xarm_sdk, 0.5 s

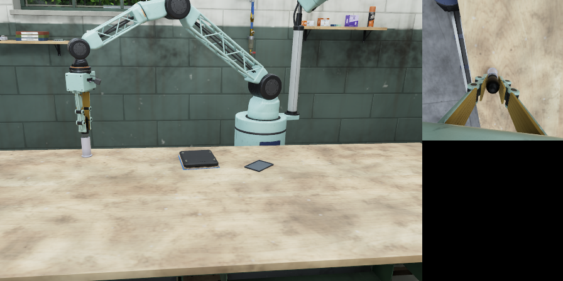R 157 -948 146, 0 -1 -100, 89 -45 0, 32. Base. Camera 1873 -915 580, -91 30 -29, 31 95 2
arm.set_servo_cartesian([156.5, -948.3, 145.6, -180.0, 0.5, 63.4])
arm.set_gripper_position(156)
base.move(0.0, 0.0, 0.0)

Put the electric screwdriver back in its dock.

arm.set_servo_cartesian([157.2, -947.6, 144.6, -180.1, 0.0, 63.9])
arm.set_gripper_position(239)
